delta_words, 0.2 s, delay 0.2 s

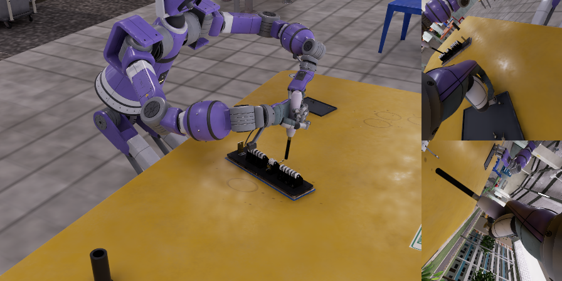R 276 706 1398, 96 14 -23, 23 1 97, 0, tips 35 64 102, 20 40 65, 6 39 65, -10 37 58. L 304 891 1903, 7 100 0, 65 -4 76, 0, tips 18 -41 105, 19 -54 107, 6 -45 63, -10 -43 56. Base. Camera 905, -2 48 88, 100 3 0

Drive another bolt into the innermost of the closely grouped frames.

R right 15 down 47 away 76 tipaway 14 cw 2 tipleft 13t500501500i500506492m499508495r499507495 L left 63 up 1 near 66 tipnear 4 cw 6 tipright 5 open 1t500498499i501502499r500500500 B500500500
